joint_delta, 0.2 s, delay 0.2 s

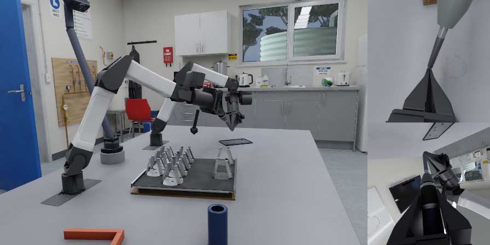R joints 50 26 91 -14 75 3, 416 189 187, 42 88 -22, -89 44 10, 33. L joints -18 27 86 67 58 65, 453 293 103, 16 -51 -84, -97 7 -23, 1. Camera 672 -941 344, -34 93 -16, 94 34 -3

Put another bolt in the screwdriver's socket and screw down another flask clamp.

R497502499499483481490 L504516471531516488499
